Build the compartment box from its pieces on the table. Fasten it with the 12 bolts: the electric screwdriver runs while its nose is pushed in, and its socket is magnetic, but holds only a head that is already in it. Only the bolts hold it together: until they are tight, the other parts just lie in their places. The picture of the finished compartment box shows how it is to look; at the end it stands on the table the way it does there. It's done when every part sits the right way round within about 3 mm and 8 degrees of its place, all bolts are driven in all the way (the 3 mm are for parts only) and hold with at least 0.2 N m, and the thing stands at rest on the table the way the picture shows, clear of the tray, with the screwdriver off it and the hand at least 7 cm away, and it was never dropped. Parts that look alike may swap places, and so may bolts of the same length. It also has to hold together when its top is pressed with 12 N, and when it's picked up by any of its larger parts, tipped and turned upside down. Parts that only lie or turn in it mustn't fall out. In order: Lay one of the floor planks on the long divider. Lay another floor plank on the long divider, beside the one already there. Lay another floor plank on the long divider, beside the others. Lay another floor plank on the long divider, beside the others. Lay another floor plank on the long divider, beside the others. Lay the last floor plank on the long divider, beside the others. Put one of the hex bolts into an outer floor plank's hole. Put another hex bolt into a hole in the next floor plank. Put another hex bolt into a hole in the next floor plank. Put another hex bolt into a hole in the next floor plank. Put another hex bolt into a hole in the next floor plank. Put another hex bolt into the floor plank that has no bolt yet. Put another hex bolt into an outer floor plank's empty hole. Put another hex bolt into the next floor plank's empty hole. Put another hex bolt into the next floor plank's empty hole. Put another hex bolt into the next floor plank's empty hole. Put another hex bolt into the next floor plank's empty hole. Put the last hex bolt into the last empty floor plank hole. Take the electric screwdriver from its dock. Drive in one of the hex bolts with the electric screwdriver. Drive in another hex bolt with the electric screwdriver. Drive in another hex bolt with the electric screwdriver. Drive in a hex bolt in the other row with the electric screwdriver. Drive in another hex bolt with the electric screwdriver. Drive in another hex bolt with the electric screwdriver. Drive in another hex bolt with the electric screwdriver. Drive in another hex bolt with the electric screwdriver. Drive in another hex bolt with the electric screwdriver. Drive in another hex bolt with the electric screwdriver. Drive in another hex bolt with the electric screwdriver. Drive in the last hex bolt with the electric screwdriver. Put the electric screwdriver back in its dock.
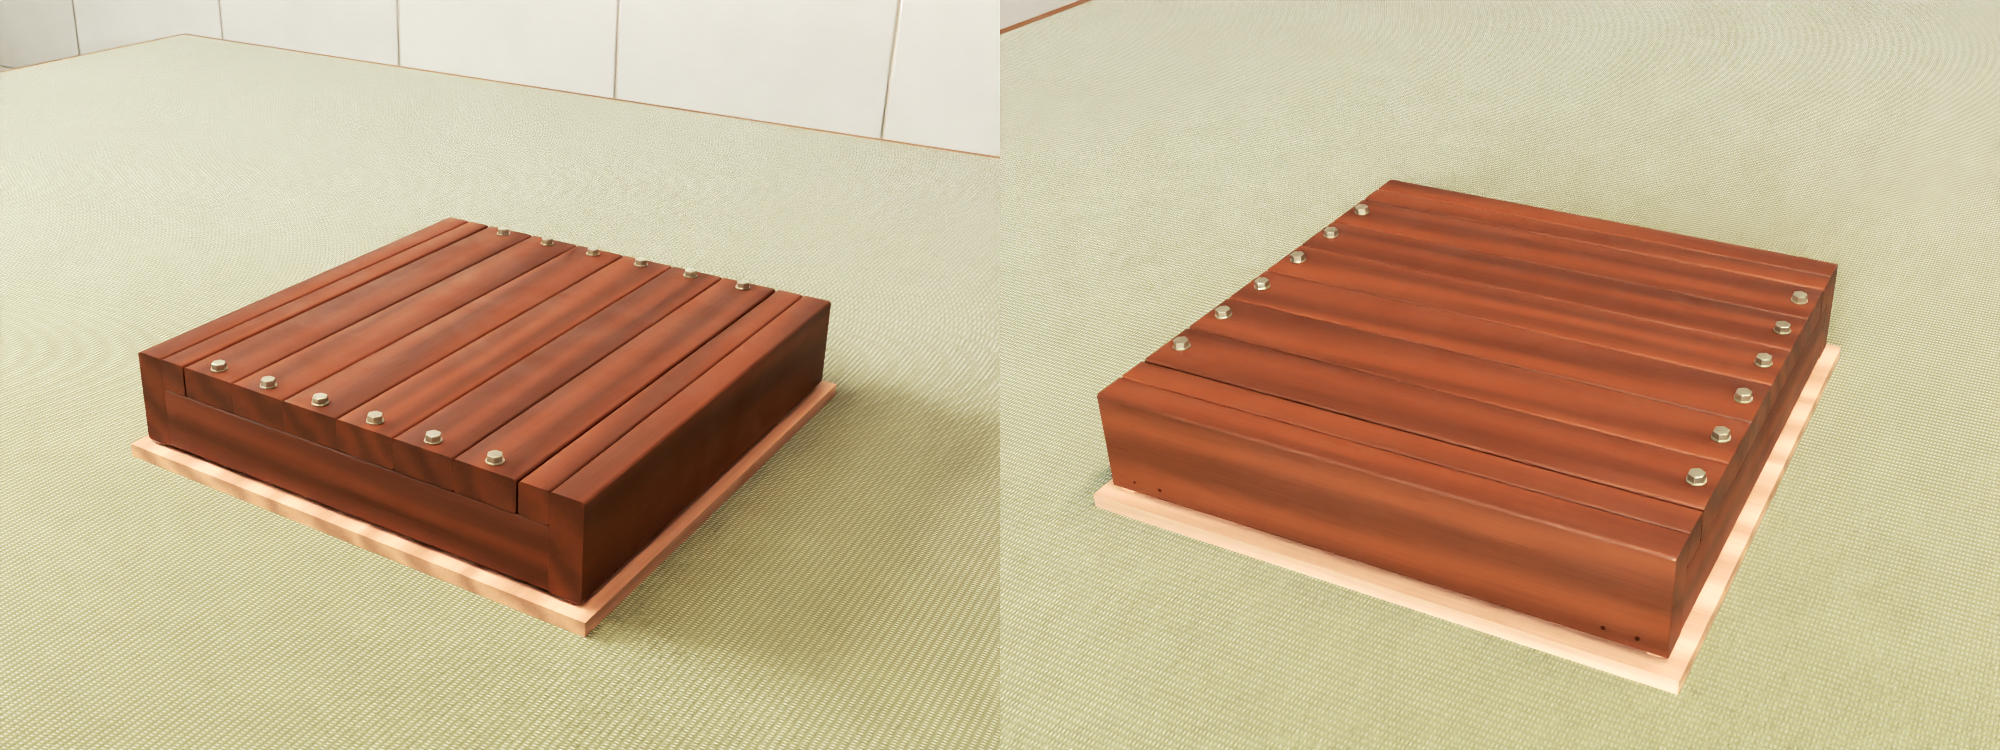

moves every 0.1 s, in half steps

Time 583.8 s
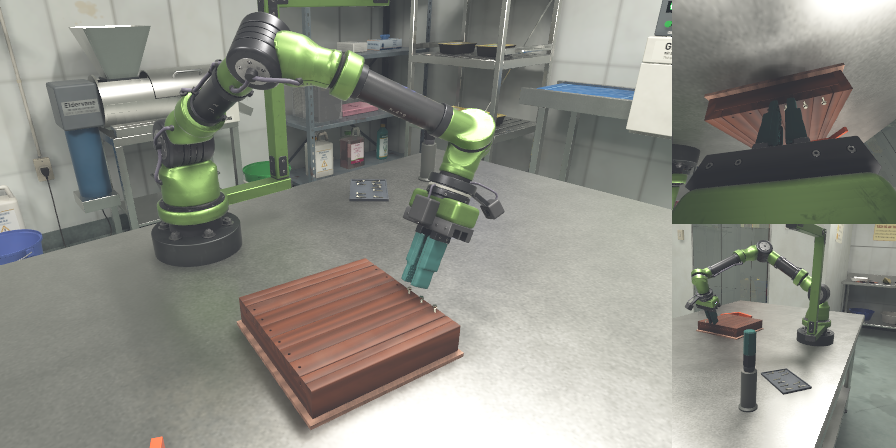C524 R528594403466589471555493416011e475513417

R504490563505466497500
R505496583507454496500
R506502595507446496500e490480511
R507508601509444496500
R508510605509444496500
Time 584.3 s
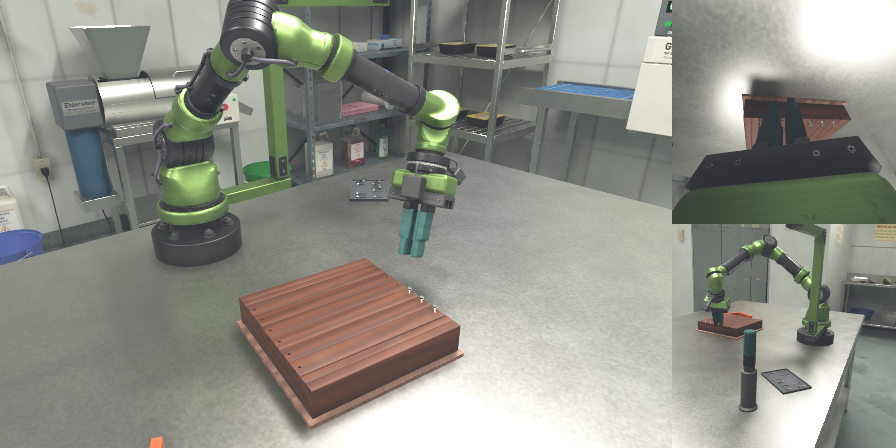C524 R529593424483592465584495446011e472507420

R507508607511444495500
R505508608512444497500e511500510
R504508606510444500500
R505508608511442502500
R505508610511442502500
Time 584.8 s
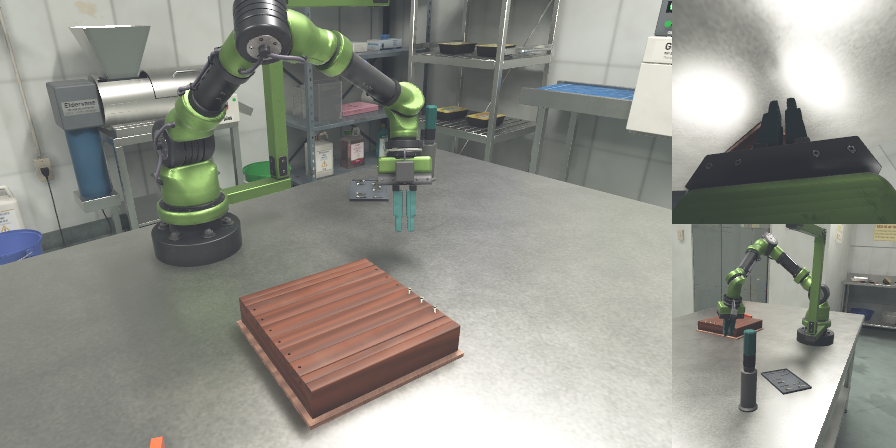C524 R531595453502595470600496495011e476506425

R503508610511444502500e531514519
R503508610511444504500
R501508609512442506500
R499508609510442506500
R501506609510444506500e540522538
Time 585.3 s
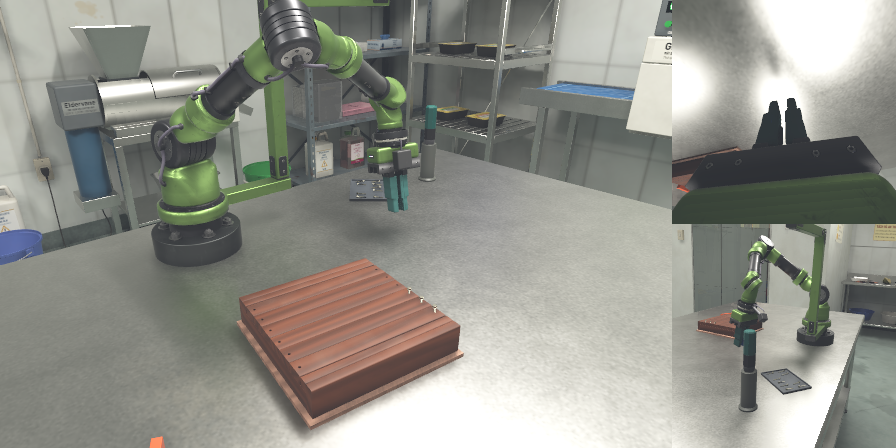C524 R531597482511598483589498546011e485510433

R501506609510444506500
R501506609508444506500
R501508609506442509500e542530556
R500508607506442509500
R498508607504444509500
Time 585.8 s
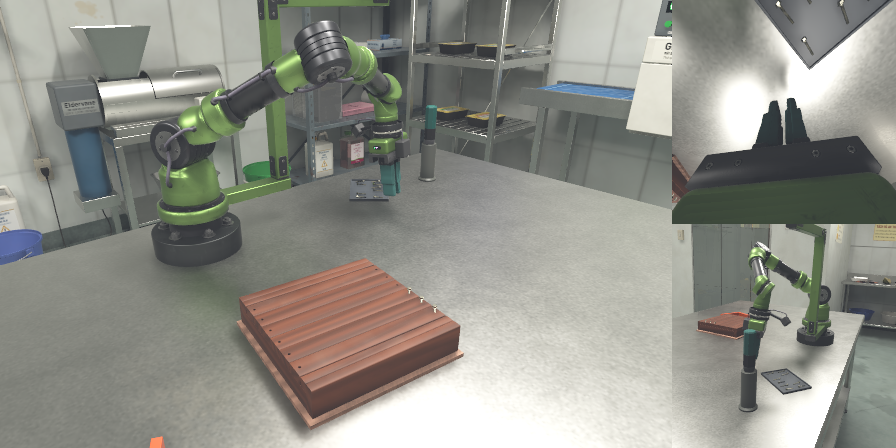C524 R531599511509599495553499585011e496517447

R498508607504444509500
R498508607502444510500e527536580
R498506597502448508500
R497506585502452508500
R500506562501464506500
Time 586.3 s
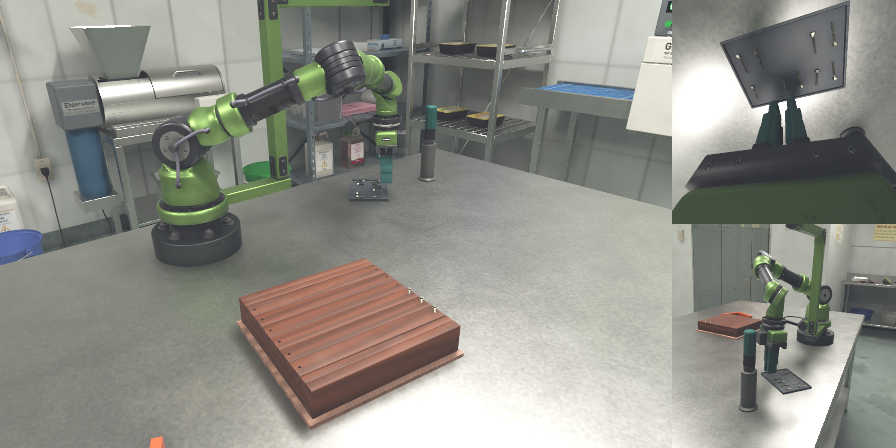C524 R530601538502600500507500600011e502525468

R499504541501476504500
R501502522
hold
R500500500500500500500
hold
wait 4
